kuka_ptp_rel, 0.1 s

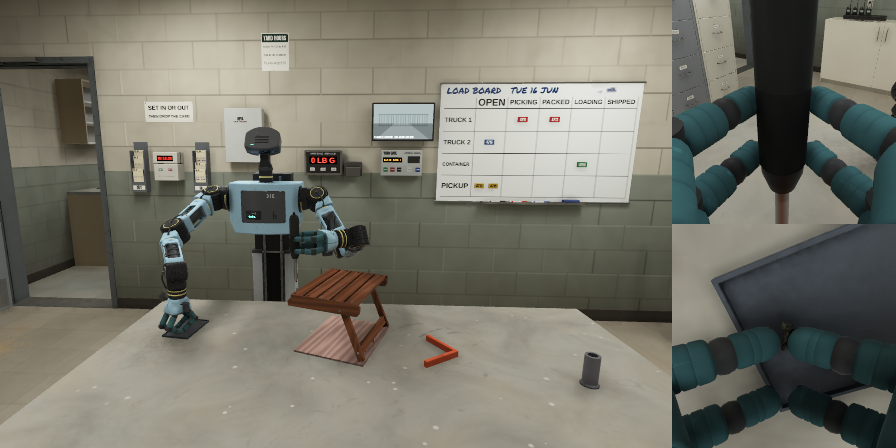R joints 64 21 -77 51 68 -79 -122, 581 -191 10, -2 -3 -100, -89 46 0, 3, tips 19 -10 109, 19 10 109, -19 10 109, -19 -10 109. L joints 42 27 0 69 103 -70 25, 658 231 349, 52 -85 0, -85 -52 0, 21, tips 19 19 130, 19 -18 130, -19 -19 130, -19 19 130. Torso joints 690. Base. Camera 1825 425 625, -98 -6 -18, -6 100 0

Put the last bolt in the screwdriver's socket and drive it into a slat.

R: PTP_REL {A1 -0.14, A2 -0.02, A3 0.35, A4 -0.09, A5 0.11, A6 0.44, A7 0.37}
R: GRIP(3.0)
L: GRIP(6.4)
